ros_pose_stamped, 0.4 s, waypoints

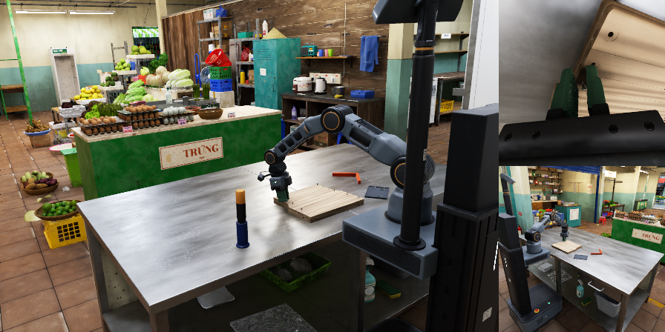R 573 143 803, -16 -10 -98, 50 -86 1, 14. Base. Camera -700 1111 1415, 81 -51 -28, -54 -84 -4
pose: {position: {x: 0.5727, y: 0.1431, z: 0.8032}, orientation: {x: 0.961, y: 0.259, z: -0.090, w: 0.028}}
gripper: {position: 0.0140}
base: {forward: 0.0000, left: 0.0000, turn_left: 0.000}

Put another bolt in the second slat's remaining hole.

pose: {position: {x: 0.5716, y: 0.1415, z: 0.8101}, orientation: {x: 0.960, y: 0.263, z: -0.088, w: 0.027}}
gripper: {position: 0.0260}
